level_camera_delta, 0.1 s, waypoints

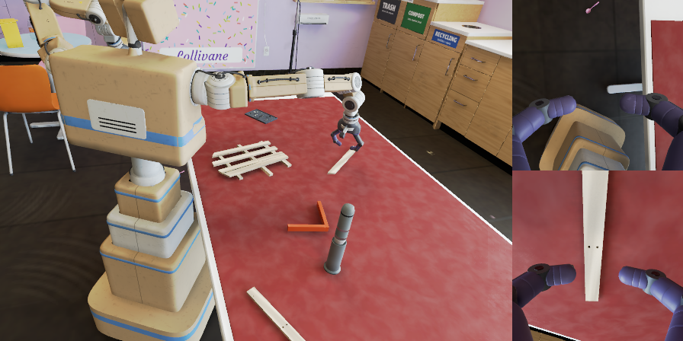R 420 694 1244, 12 97 21, -83 -2 56, 38, tips 0 -28 130, 0 27 131. L -540 522 1513, 10 91 41, 94 -22 24, 38, tips 0 28 130, 0 -27 131. Base. Camera 758, 3 56 83, 100 -6 0

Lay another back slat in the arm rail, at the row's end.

R510502500499500499499t500500500i500500500 L500500500500500500501t500500500i500500500 B500500500
